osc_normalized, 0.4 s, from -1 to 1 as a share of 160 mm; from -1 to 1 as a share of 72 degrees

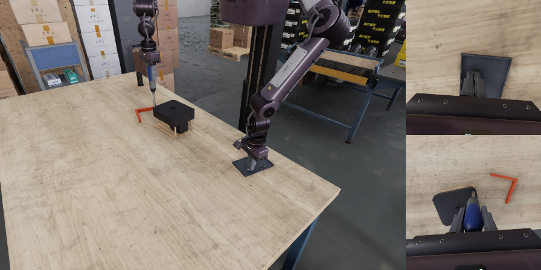R 493 -164 1029, 0 -1 -100, 0 -100 1, 30. L 367 369 775, 0 0 -100, -20 -98 0, 2. Base. Camera 962 785 1394, -53 -64 -55, -78 63 1

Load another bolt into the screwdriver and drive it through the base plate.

[0.007, -0.001, -0.006, 0.000, 0.000, 0.000, 1.00, -0.004, 0.003, 0.043, 0.000, 0.000, 0.000, 0.91, 0.000, 0.000, 0.000]
